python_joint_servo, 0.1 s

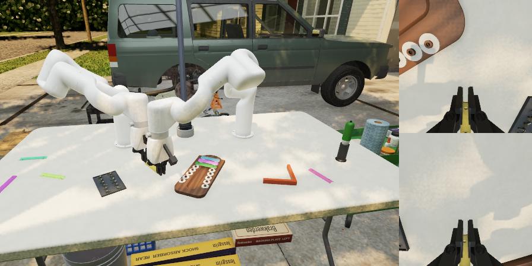R joints -88 59 100 161 -71 63 -136, 320 -218 815, 3 2 -100, -48 88 0, 7. L joints 17 49 45 89 -38 58 102, 439 -153 817, -2 -2 -100, 49 -87 1, 8. Camera 1308 -145 1360, -90 16 -41, 17 98 0
right.servo_j([-1.534, 1.031, 1.747, 2.817, -1.245, 1.093, -2.382])
right.gripper.move(0.007)
left.servo_j([0.302, 0.861, 0.790, 1.556, -0.658, 1.007, 1.783])
left.gripper.move(0.008)

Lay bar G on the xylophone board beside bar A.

right.servo_j([-1.417, 1.020, 1.770, 2.757, -1.202, 1.101, -2.393])
right.gripper.move(0.009)
left.servo_j([0.205, 0.778, 0.827, 1.683, -0.617, 0.973, 1.816])
left.gripper.move(0.009)
